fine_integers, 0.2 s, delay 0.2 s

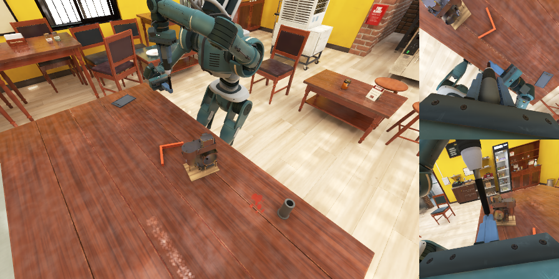R 373 -7 269, 0 99 -10, 100 0 0, 0. L 376 3 430, 1 1 -100, 41 -91 -1, 30. Base. Camera 802 780 766, -48 -53 -70, -75 66 1
37252,-679,26912,-12840,-12819,-11568,0,37579,262,43030,-30615,-6571,-158,3020,0,0,0

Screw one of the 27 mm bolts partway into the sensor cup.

37246,-676,26934,-12840,-12816,-11577,2,37579,270,43071,-30620,-6573,-168,45,0,-16,1
